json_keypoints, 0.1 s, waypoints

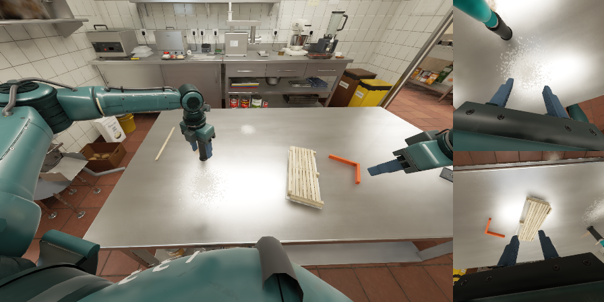R 446 -296 281, 38 18 -91, -43 90 0, 40. L 496 212 187, 7 -3 -100, -33 -95 0, 60. Base. Head 14 42. Camera 110 20 565, 72 18 -67, 24 -97 0
{"right": {"points": [399.6, -317.9, 389.6, 458.5, -323.4, 280.9, 432.8, -268.9, 280.9]}, "left": {"points": [487.9, 215.3, 306.3, 483.2, 174.4, 186.7, 509.2, 250.0, 186.5]}, "base": [0.0, 0.0, 0.000], "head": [0.247, 0.733]}

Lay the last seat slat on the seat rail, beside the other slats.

{"right": {"points": [400.7, -318.5, 390.0, 459.3, -322.6, 281.1, 433.0, -268.4, 281.6]}, "left": {"points": [492.8, 226.8, 311.1, 492.3, 201.9, 191.1, 514.6, 246.7, 192.1]}, "base": [-0.1, 0.7, 0.000], "head": [0.244, 0.733]}
